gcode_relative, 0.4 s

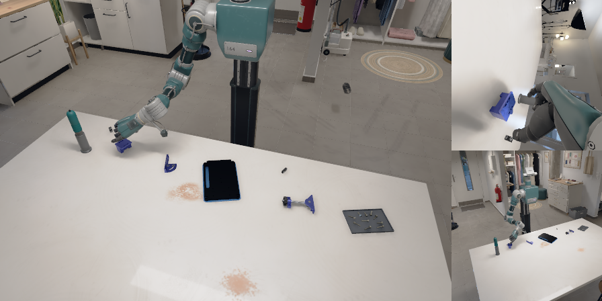R 396 -432 82, -26 -71 -66, 94 -35 0, 53, tips 15 0 124, 15 94 125, 6 43 74, -10 40 66, -21 39 60. Base. Camera 1220 302 886, -71 -22 -66, -30 95 0

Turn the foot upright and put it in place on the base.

G91 G1 X-0.5 Y-0.3 Z-3.8 A0.0 B0.0 C0.0 S52.5
